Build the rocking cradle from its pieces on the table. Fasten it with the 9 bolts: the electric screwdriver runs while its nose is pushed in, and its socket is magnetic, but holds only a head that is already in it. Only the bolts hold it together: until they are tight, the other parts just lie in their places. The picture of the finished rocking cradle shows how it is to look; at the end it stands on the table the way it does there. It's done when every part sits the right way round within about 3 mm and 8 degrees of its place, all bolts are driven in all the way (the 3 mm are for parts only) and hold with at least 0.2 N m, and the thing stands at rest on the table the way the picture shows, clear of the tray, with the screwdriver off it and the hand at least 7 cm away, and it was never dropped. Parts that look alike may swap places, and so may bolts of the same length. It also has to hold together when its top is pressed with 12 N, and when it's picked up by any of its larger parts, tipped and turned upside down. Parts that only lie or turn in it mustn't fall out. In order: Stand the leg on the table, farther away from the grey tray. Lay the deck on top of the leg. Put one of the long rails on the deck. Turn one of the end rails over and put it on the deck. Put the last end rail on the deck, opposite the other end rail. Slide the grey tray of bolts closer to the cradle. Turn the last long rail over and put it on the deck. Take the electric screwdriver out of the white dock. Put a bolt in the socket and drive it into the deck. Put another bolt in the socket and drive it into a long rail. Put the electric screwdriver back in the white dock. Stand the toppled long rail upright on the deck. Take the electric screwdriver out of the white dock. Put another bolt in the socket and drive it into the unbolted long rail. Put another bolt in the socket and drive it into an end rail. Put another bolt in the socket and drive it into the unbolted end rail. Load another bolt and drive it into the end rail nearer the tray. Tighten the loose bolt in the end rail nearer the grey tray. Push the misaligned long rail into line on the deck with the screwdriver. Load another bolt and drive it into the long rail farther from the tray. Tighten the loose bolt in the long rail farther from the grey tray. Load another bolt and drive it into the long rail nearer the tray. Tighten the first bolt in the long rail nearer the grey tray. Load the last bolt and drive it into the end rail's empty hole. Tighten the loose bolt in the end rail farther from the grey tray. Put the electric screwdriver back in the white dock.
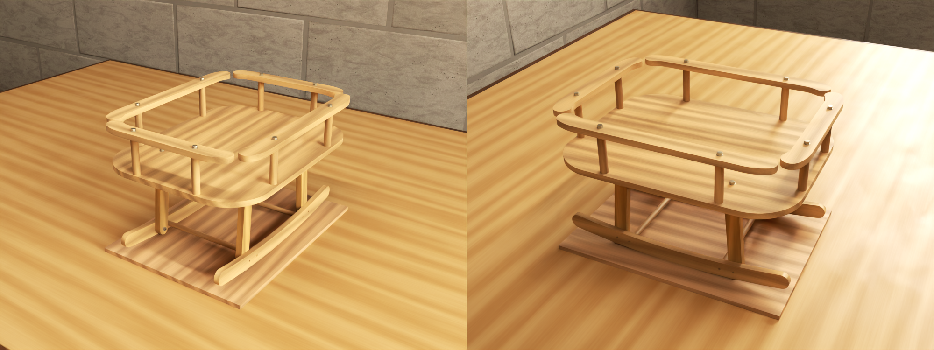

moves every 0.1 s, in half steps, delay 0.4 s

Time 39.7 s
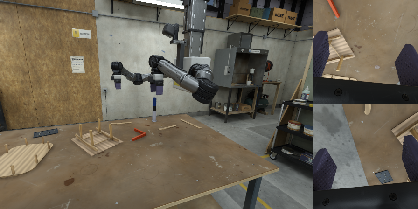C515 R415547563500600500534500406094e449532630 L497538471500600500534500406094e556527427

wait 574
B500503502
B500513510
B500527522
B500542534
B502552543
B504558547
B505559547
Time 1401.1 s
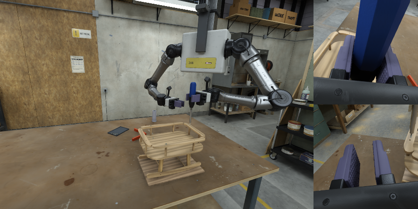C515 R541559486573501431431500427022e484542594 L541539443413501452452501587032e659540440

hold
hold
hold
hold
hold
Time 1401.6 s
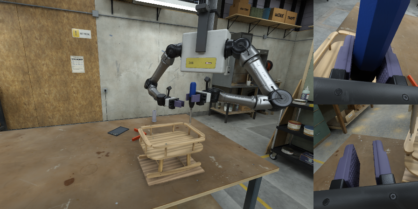C515 R541559486573501431431500427022e484542594 L541539443413501452452501587032e659540440

hold
L500500500
L498500504
L498502507
L498502507
L500500506
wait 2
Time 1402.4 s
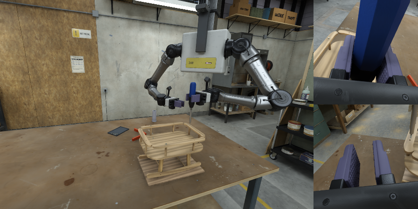C515 R541559486573501431431500427022e484542594 L541539443413501452452501587032e659540441

hold
hold
hold
hold
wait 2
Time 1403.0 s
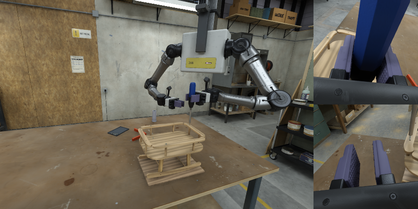C515 R541559486573501431431500427022e484542594 L541539444413501452452501587032e659541441

hold
hold
hold
hold
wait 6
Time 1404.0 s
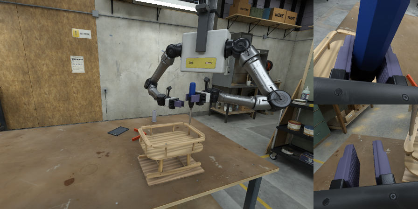C515 R541559486573501431431500427022e484542594 L541539444413501452452501587032e659541441

hold
hold
hold
hold
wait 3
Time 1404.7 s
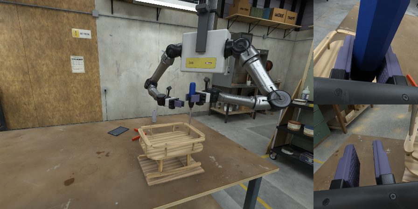C515 R541559486573501431431500427022e484542594 L541539444413501452452501587032e659541441

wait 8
L500502500
L501504499
L500504500
L500504500
hold
L499502499
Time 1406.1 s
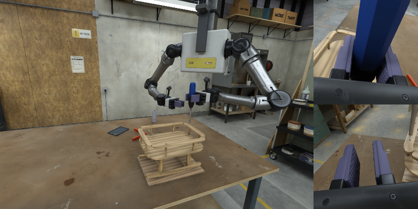C515 R541559486573501431431500427022e484542594 L541540444413501452452501587032e659541441

hold
hold
L500502500
hold
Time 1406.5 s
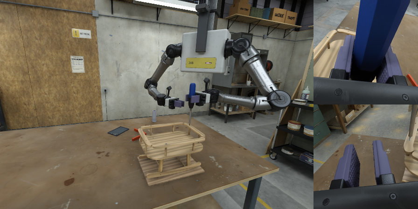C515 R541559486573501431431500427022e484542594 L541540444413501452452501587032e659541442

hold
hold
hold
hold
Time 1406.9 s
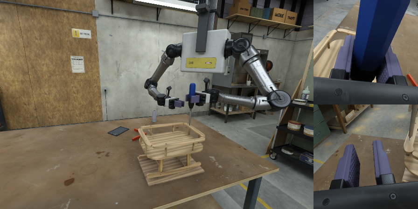C515 R541559486573501431431500427022e484542594 L541540444413501452452501588032e659541442

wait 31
L500500500
L501494499
L501490499
hold
hold
hold
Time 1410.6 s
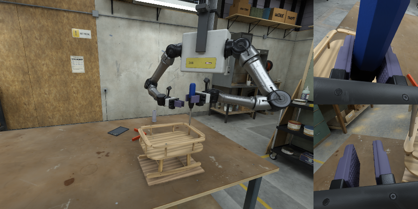C515 R541559486573501431431500427022e484542594 L541540444413501452452501588032e659541442

hold
hold
hold
hold
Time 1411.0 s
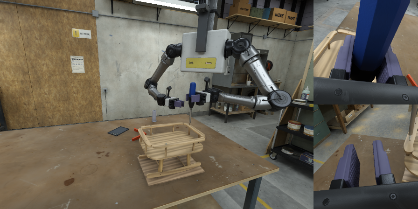C515 R541559486573501431431500427022e484542594 L541539444413501452452501587032e659540441

hold
hold
hold
hold
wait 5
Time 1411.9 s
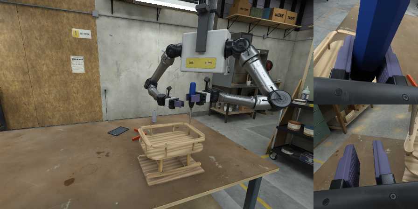C515 R541559486573501431431500427022e484542594 L541539444413501452452501587032e659540441

hold
hold
hold
hold
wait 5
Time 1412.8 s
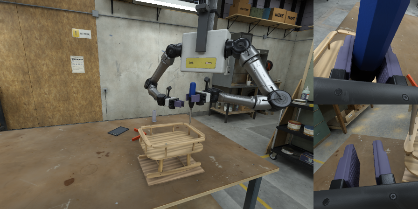C515 R541559486573501431431500427022e484542594 L541539444413501452452501587032e659540441

hold
hold
hold
hold
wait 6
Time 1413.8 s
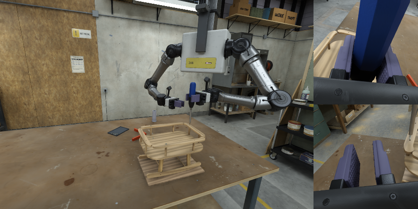C515 R541559486573501431431500427022e484542594 L541539444413501452452501587032e659540441

L500500500
L500504500
L500506500
L500506500
L499504501
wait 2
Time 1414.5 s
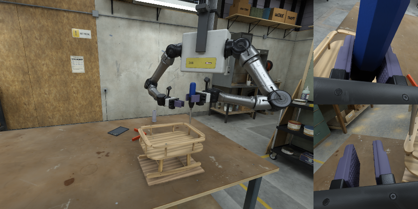C515 R541559486573501431431500427022e484542594 L541540444413501452452501587032e659540441

hold
L501502501
hold
hold
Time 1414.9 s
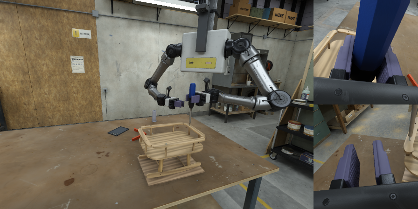C515 R541559486573501431431500427022e484542594 L541540444413501452452501587032e659541442

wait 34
L500498500
L500494500
L500492500
hold
hold
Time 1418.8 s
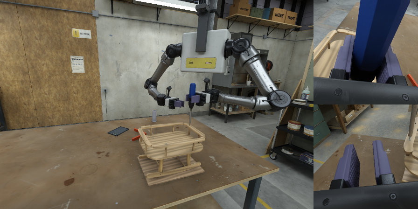C515 R541559486573501431431500427022e484542594 L541540444413501452452501587032e659541442

hold
hold
hold
hold
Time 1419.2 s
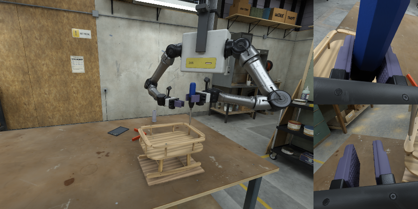C515 R541559486573501431431500427022e484542594 L541540444413501452452501587032e659541441

hold
hold
hold
hold
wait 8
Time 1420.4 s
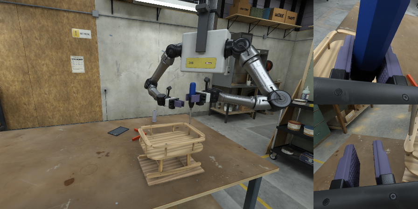C515 R541559486573501431431500427022e484542594 L541539444413501452452501587032e659541441

hold
hold
hold
hold
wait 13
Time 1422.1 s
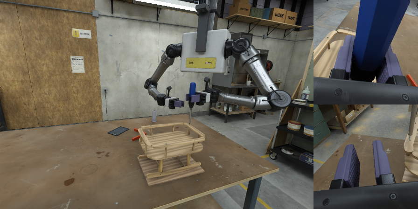C515 R541559486573501431431500427022e484542594 L541539444413501452452501587032e659541441

hold
hold
L499500499
L499504499
L499506499e500496497
L501506499
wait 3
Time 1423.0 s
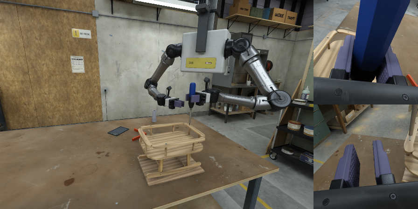C515 R541559486573501431431500427022e484542594 L541540444413501452452501587032e659541442

hold
hold
hold
hold
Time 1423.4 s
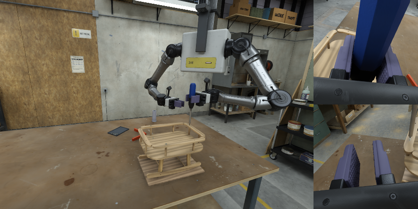C515 R541559486573501431431500427022e484542594 L541540444412501452452500588032e659540441

hold
hold
hold
hold
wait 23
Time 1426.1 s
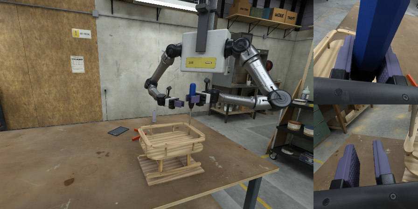C515 R541559486573501431431500427022e484542594 L541540444412501452452500588032e659540441

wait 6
L500498500
L500494500
L500494500
hold
hold
hold
hold
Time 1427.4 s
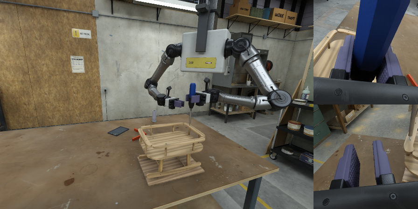C515 R541559486573501431431500427022e484542594 L541540444413501452452501587032e659540441

hold
hold
hold
hold
L500498500
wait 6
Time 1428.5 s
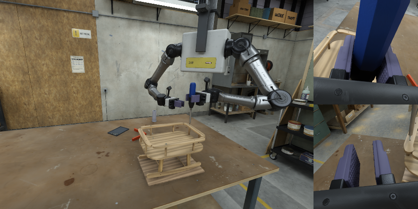C515 R541559486573501431431500427022e484542594 L541540444413501452452501587032e659540441

hold
hold
hold
hold
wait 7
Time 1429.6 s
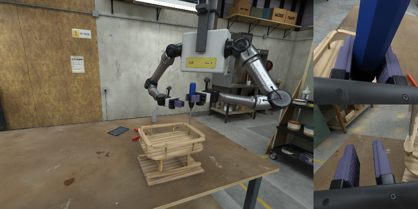C515 R541559486573501431431500427022e484542594 L541540444413501452452501587032e659540441

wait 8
L499502499
L499504499
L499506501
L499504501
L499504501
hold
hold
hold
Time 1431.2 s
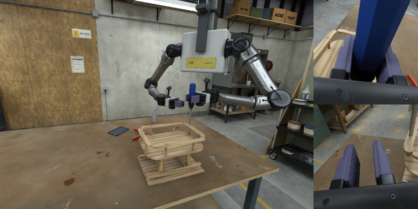C515 R541559486573501431431500427022e484542594 L541540444413501452452501587032e659540441

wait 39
L500500500
L500494503
L500492503
hold
L499496499
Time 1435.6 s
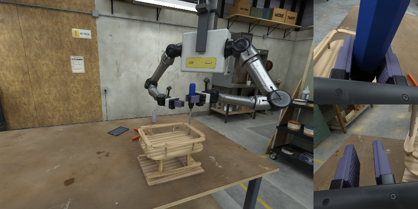C515 R541559486573501431431500427022e484542594 L541540444413501452452501587032e659540441

hold
hold
hold
hold
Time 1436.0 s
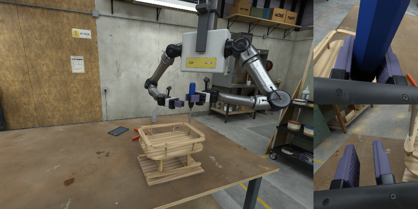C515 R541559486573501431431500427022e484542594 L541540444413501452452501587032e659540441

hold
hold
hold
hold
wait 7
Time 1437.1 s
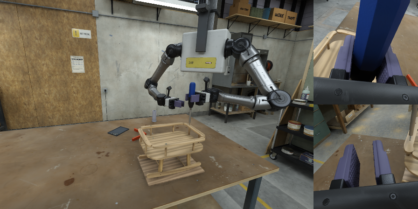C515 R541559486573501431431500427022e484542594 L540539444413501452452501587032e659540441

hold
hold
hold
hold
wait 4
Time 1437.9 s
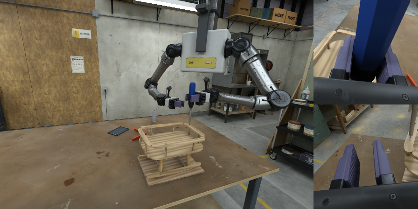C515 R541559486573501431431500427022e484542594 L541539444413501452452501587032e659540441

hold
hold
hold
hold
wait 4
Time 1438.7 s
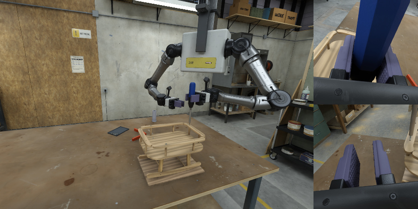C515 R541559486573501431431500427022e484542594 L541539444413501452452501587032e659540441

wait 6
L499502499
L500504497
L501504499
L501504499
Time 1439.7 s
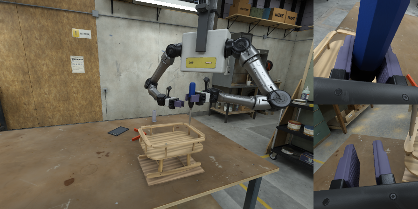C515 R541559486573501431431500427022e484542594 L541539444413501452452501587032e659540441

hold
hold
hold
L501502499
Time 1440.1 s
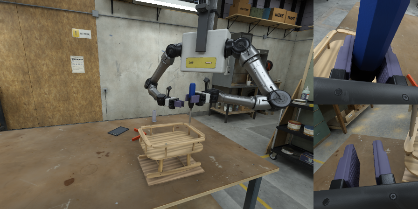C515 R541559486573501431431500427022e484542594 L541540444412501452452501588032e659540441

hold
hold
hold
hold
hold
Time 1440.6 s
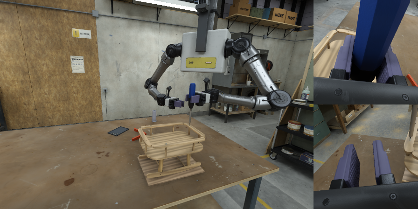C515 R541559486573501431431500427022e484542594 L541540444412501452452501588032e659540441

hold
hold
hold
hold
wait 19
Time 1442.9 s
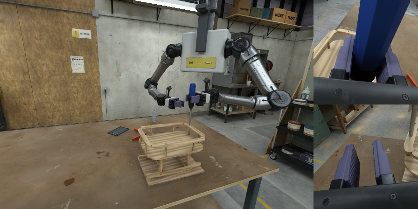C515 R541559486573501431431500427022e484542594 L541540444413501452452500587032e659540441

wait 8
L500498500
L500494500
L500494500
L500494500
hold
hold
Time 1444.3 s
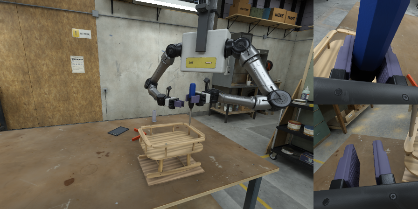C515 R541559486573501431431500427022e484542594 L541540444413501452452500587032e659540441

hold
hold
hold
hold
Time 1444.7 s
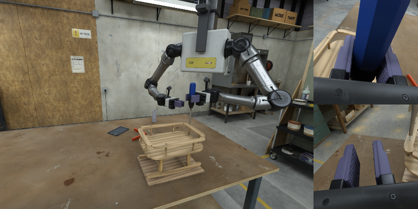C515 R541559486573501431431500427022e484542594 L541540444413501452452501587032e659540441

hold
hold
hold
hold
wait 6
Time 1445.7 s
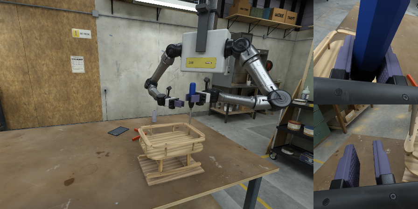C515 R541559486573501431431500427022e484542594 L541540444413501452452501587032e659540441

hold
hold
hold
hold
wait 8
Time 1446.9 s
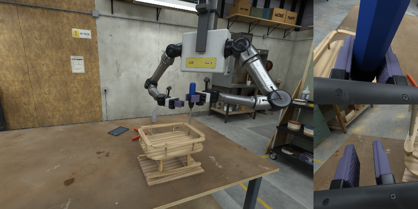C515 R541559486573501431431500427022e484542594 L541540444413501452452501587032e659540441

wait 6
L500502500
L501504499
L501504499
L501504499
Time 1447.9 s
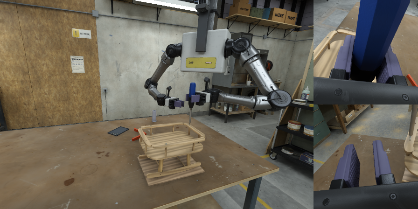C515 R541559486573501431431500427022e484542594 L541540444413501452452501587032e659540441

hold
hold
L499502499
hold
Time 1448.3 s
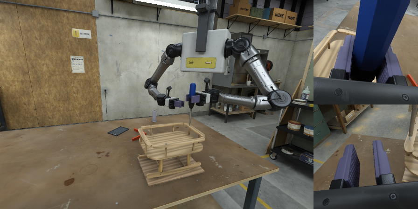C515 R541559486573501431431500427022e484542594 L541540444412501452452501588032e659540441

hold
hold
hold
hold
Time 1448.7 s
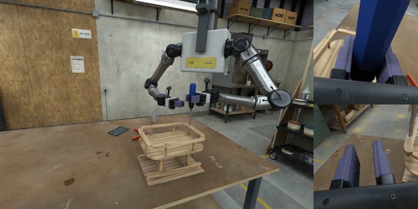C515 R541559486573501431431500427022e484542594 L541540444412501452452500588032e659540441

hold
hold
hold
hold
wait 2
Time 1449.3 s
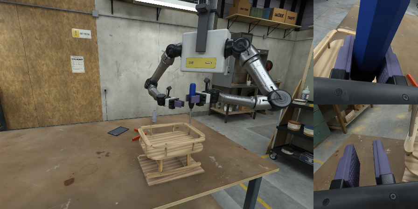C515 R541559486573501431431500427022e484542594 L541540444412501452452500588032e659540441

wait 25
L500500500
L500496500
L500492500
hold
hold
hold
hold
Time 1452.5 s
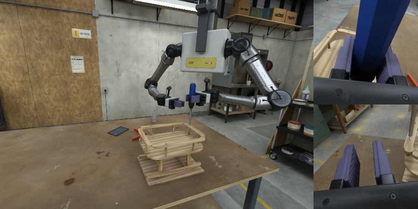C515 R541559486573501431431500427022e484542594 L541540444413501452452501587032e659540441

hold
hold
hold
hold
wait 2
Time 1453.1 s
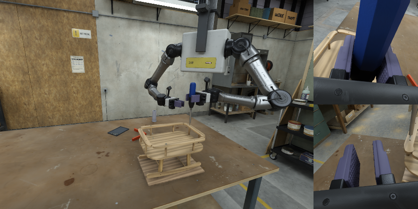C515 R541559486573501431431500427022e484542594 L541540444413501452452501587032e659540441

hold
hold
hold
L499498499
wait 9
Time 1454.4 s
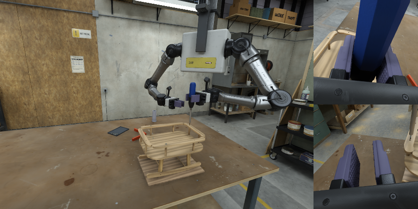C515 R541559486573501431431500427022e484542594 L541539444413501452452501587032e659540441

hold
hold
hold
hold
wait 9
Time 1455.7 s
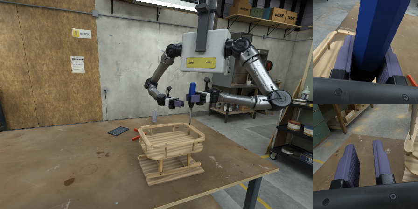C515 R541559486573501431431500427022e484542594 L541539444413501452452501587032e659540441

hold
hold
hold
hold
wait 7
